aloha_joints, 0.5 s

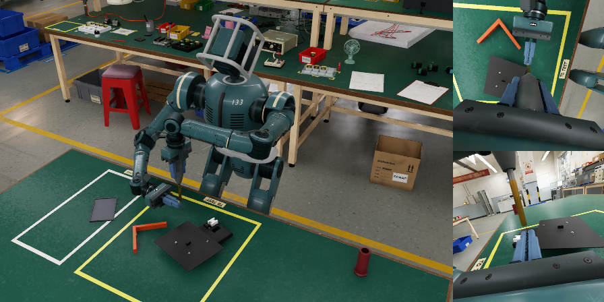R joints 26 34 -45 88 -45 51 -95, 451 -26 100, 8 100 0, 100 -8 0, 3. L joints 96 11 -81 85 -85 100 -25, 449 -12 253, -1 -1 -100, -98 17 0, 37. Torso joints 353. Base. Camera 1550 816 1202, -74 -42 -53, -49 87 -1
[1.675, 0.191, -1.410, 1.489, -1.478, 1.754, -0.430, 0.34, 0.457, 0.593, -0.784, 1.531, -0.784, 0.890, -1.660, 0.02, 0.353, 0.000, 0.000, 0.000]

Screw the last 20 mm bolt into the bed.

[1.657, 0.185, -1.423, 1.497, -1.494, 1.736, -0.420, 0.00, 0.456, 0.592, -0.782, 1.531, -0.782, 0.891, -1.663, 0.05, 0.353, 0.000, 0.000, 0.000]
